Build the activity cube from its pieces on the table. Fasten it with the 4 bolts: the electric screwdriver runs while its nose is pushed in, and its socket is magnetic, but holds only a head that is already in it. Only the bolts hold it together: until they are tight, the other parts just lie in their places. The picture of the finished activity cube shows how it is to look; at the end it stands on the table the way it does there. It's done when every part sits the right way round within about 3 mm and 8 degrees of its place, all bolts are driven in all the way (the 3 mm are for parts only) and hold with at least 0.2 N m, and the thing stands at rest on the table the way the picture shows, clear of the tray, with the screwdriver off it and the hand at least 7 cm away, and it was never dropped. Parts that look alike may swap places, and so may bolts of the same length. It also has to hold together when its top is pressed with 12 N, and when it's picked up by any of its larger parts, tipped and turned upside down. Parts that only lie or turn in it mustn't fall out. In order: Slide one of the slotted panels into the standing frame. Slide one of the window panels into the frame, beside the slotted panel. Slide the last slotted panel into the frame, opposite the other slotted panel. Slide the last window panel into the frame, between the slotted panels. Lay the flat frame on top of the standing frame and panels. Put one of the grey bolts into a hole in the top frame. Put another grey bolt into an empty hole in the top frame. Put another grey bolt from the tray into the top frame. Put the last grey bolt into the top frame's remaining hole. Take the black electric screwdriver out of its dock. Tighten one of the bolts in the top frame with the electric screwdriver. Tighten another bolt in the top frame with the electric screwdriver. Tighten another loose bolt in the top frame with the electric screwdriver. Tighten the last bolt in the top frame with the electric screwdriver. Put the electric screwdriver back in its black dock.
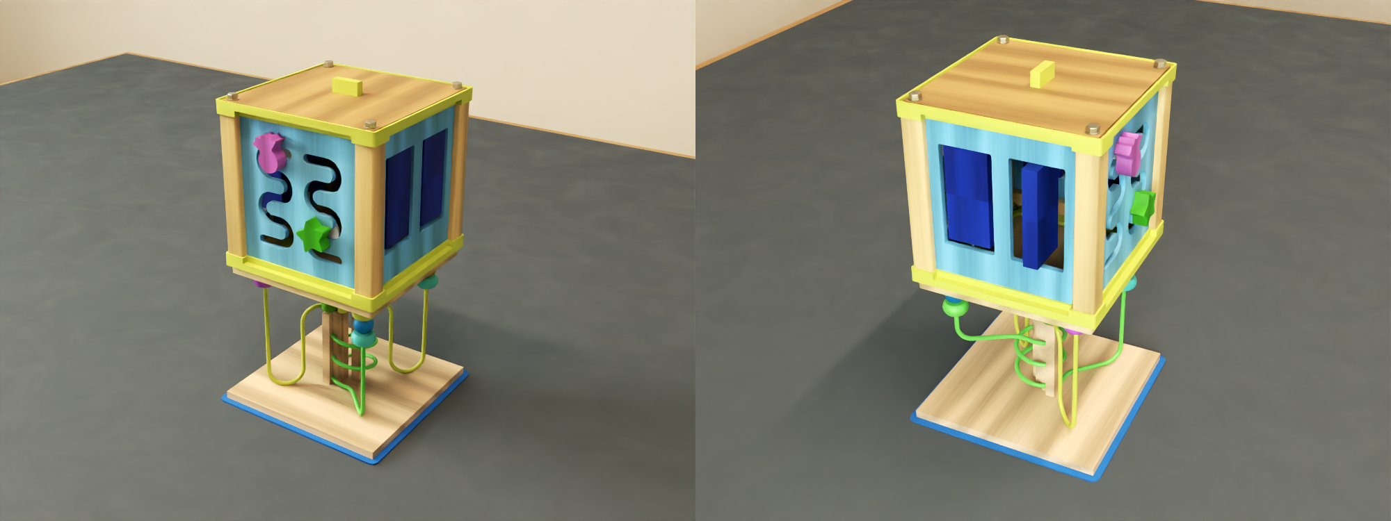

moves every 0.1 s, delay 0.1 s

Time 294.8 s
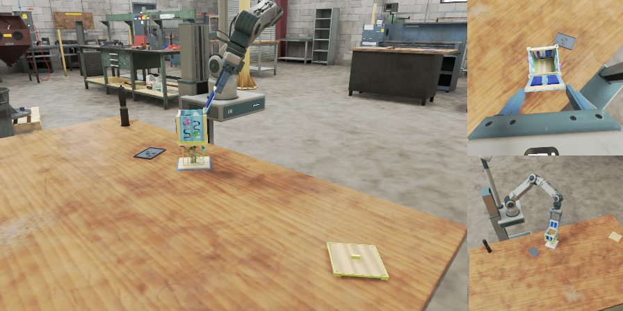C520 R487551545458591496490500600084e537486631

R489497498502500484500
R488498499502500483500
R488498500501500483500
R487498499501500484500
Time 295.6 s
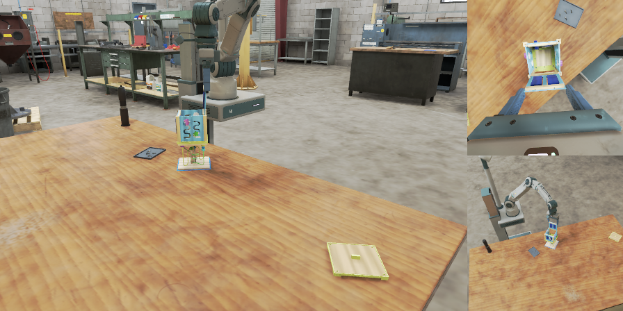C520 R478549544500600500490500599084e514479624

hold
R499501500500500500500
hold
hold
hold
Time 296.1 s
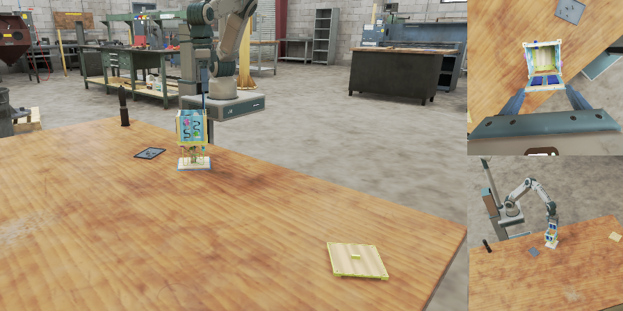C520 R477550544503600500490500599084e511478623

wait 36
R500502500500500502500
R500507500
R500514500500500503500
R499520500
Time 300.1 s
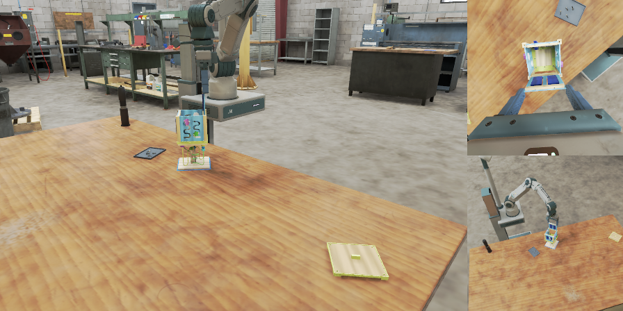C520 R477553544501600500490500599084e512479623

R499525500e508508495
R499527500
R500528500
R500525500
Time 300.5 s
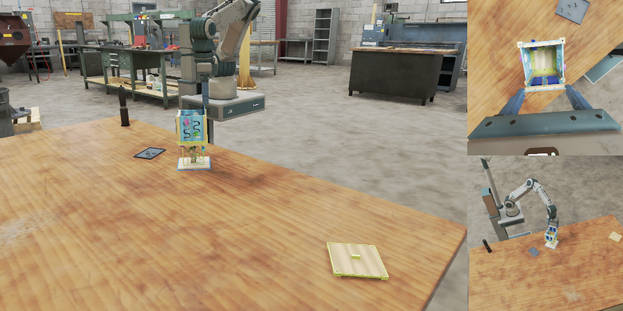C520 R477562544500600500490500599084e514482621

R500520500
R500514500
R500509500
R500505500
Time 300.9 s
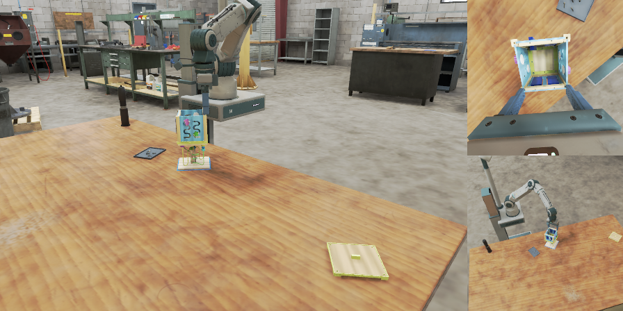C520 R477570544500600500490500599084e515484619

hold
R500501500500500501500
hold
hold
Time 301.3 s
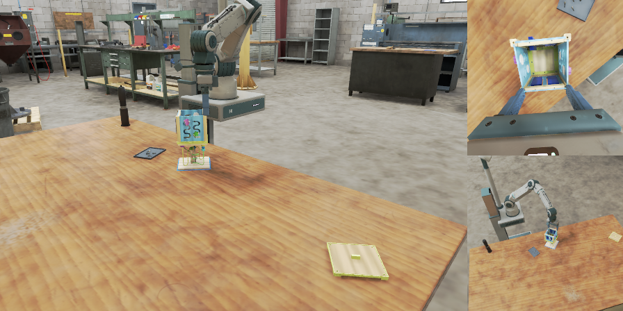C520 R477570544500600500490500600084e515485619

hold
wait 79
R500501500500500500514
R500501500500500500512
hold
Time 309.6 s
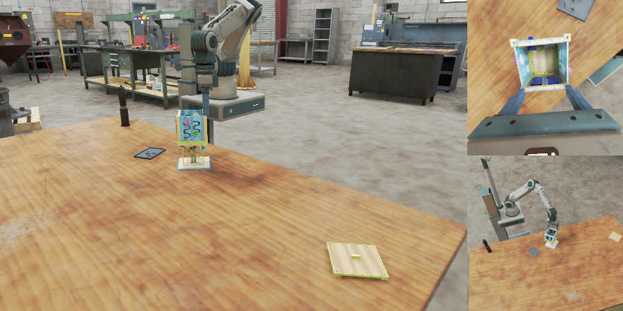C520 R477570544500600500490500599098e515485619

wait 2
R500499500
R500495499
R500490499
R499485499
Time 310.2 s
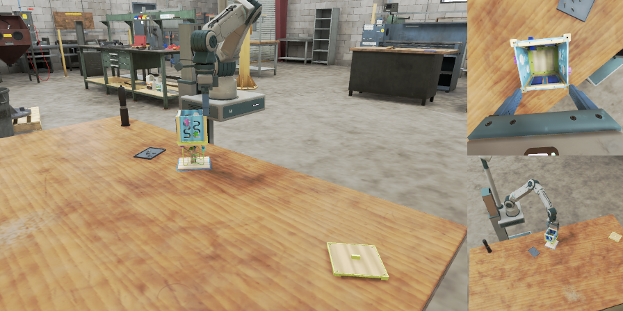C520 R477570544500600500490500599096e515484619

R499483500
R499482500
R500486501
R501490501
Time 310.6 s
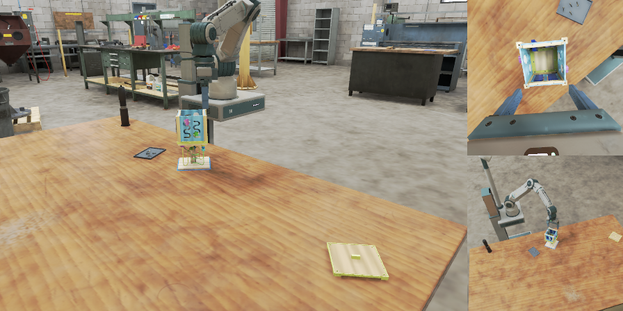C520 R477563544500600500490500600096e514482620

R501494501
R500497500
hold
hold
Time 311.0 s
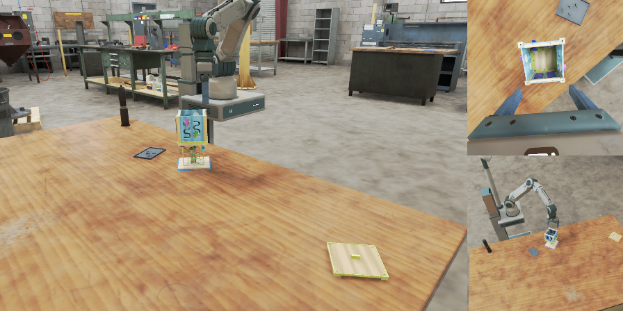C520 R477560544500600500490500599096e514481621

hold
hold
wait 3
B501500500
B506500500
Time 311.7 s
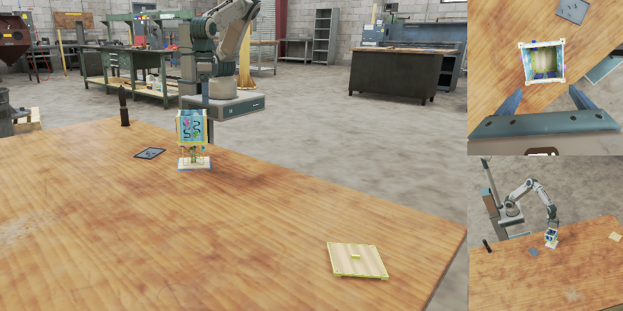C520 R477560544500600500490500599096e514481621

B513500500
B521500500
B528500499
R499500500 B534500498
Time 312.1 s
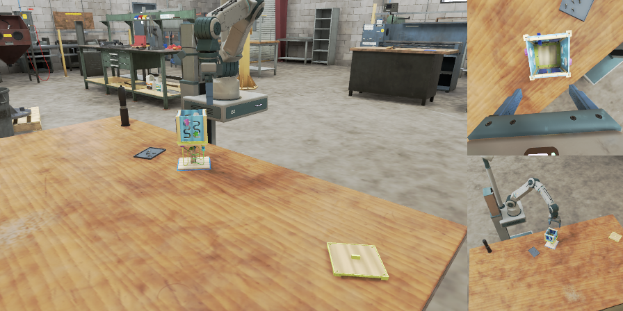C520 R482560540500600500490500599096e518481618

B540500498
B546500498
B552500499
B558500499
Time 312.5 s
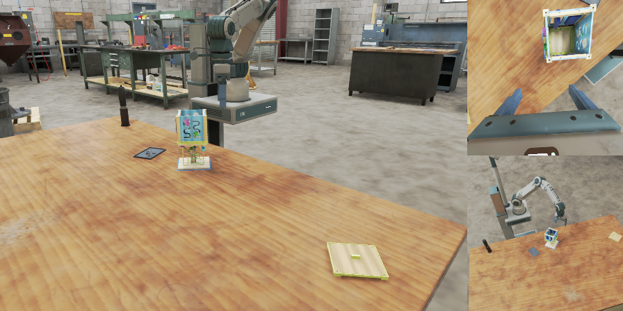C520 R494560529500600500490500599096e529481607

B562500499
B566500499
R501500500 B569500500
R502500500 B573500500
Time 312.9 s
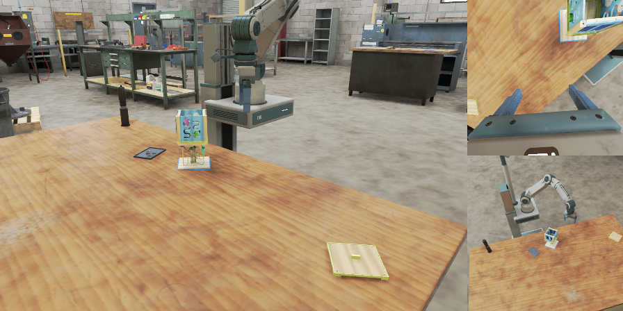C520 R513560511500600500490500600096e547481591

B575500500
B576500500
B577500500
B577500500
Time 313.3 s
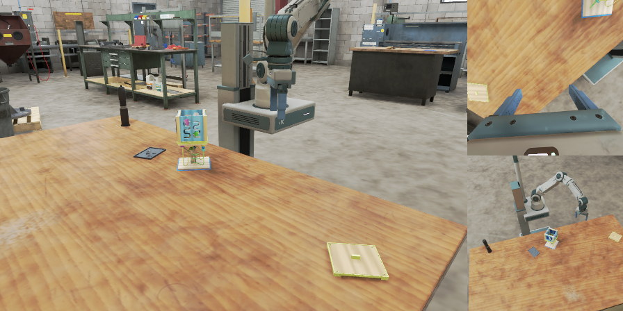C520 R536560491500600500490500600096e570481570

B577500500
B576500500
B574500500
B571500499
